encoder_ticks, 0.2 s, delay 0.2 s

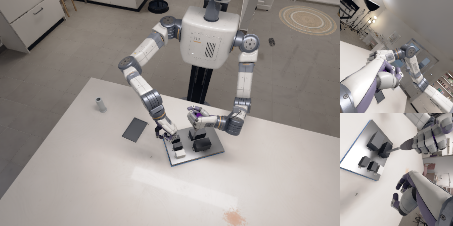R joints 77 21 -62 73 79 -75 -67, 675 -50 980, 49 -12 -87, -19 95 -24, 3, tips 18 33 106, 18 60 108, 6 43 74, -10 40 66, -21 39 59. L joints 33 14 -12 94 103 -68 27, 531 18 1079, -48 -87 1, -86 48 -16, 0, tips 36 -65 102, 20 -36 70, 5 -35 70, -9 -29 68, -21 -28 67. Torso joints 652. Base. Camera 1045 81 1784, -54 -16 -83, -30 95 2
2924,2288,1339,2884,2942,1195,1290,3,18,33,106,18,60,108,6,43,74,-10,40,66,-21,39,59,2423,2202,1916,3122,3223,1274,2357,0,36,-65,102,20,-36,70,5,-35,70,-9,-29,68,-21,-28,67,652,0,0,2048

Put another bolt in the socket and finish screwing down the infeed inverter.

2923,2289,1339,2886,2941,1195,1291,4,17,33,107,18,60,108,6,43,74,-10,40,66,-21,39,59,2413,2212,1908,3186,3204,1293,2413,0,33,-69,99,21,-43,56,6,-43,56,-11,-42,49,-23,-41,47,652,0,0,2048
